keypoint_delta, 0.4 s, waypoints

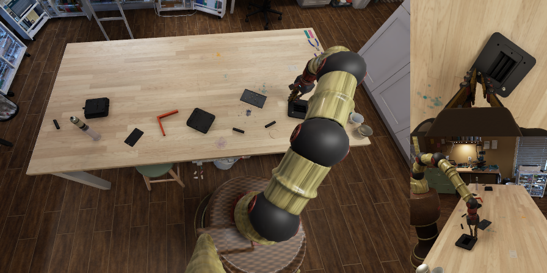R 531 919 664, 6 100 4, 39 2 -92, 12. Base. Camera 964, 0 91 42, 100 0 0

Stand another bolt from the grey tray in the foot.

R500497500495500511504500490
